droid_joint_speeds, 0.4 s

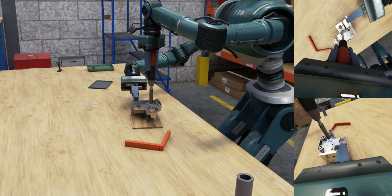R joints 50 14 -57 61 113 -58 100, 527 70 844, -6 93 -37, 100 6 0, 0. L joints 89 34 -78 97 -90 101 20, 471 135 988, 0 -1 -100, -68 -73 0, 31. Torso joints 363. Base. Camera 585 1378 1267, -7 -95 -31, -100 7 1

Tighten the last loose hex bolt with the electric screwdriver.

[0.00, 0.00, 0.00, 0.00, 0.00, 0.00, 0.00, 1.00, -0.03, 0.01, -0.02, 0.01, -0.03, -0.03, 0.00, 1.00, 0.000, 0.000, 0.000, 0.000]
